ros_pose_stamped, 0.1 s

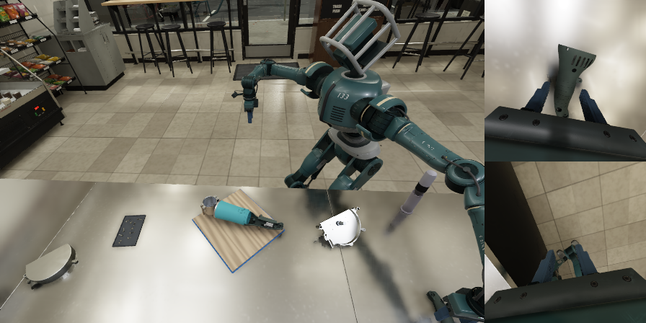R 399 -289 933, -1 0 -100, -49 -87 0, 40. L 218 776 788, 5 -3 -100, 85 -52 6, 58. Base. Camera 821 750 1618, -24 -71 -67, -93 37 -6
right_pose: {position: {x: 0.3987, y: -0.2892, z: 0.9330}, orientation: {x: 0.967, y: -0.255, z: -0.005, w: 0.000}}
right_gripper: {position: 0.0400}
left_pose: {position: {x: 0.2176, y: 0.7765, z: 0.7879}, orientation: {x: 0.872, y: 0.490, z: 0.012, w: 0.026}}
left_gripper: {position: 0.0575}
base: {forward: 0.0000, left: 0.0000, turn_left: 0.000}

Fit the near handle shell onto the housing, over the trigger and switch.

right_pose: {position: {x: 0.3987, y: -0.2892, z: 0.9332}, orientation: {x: 0.967, y: -0.255, z: -0.005, w: 0.000}}
left_pose: {position: {x: 0.2182, y: 0.7775, z: 0.7778}, orientation: {x: 0.872, y: 0.489, z: 0.012, w: 0.025}}
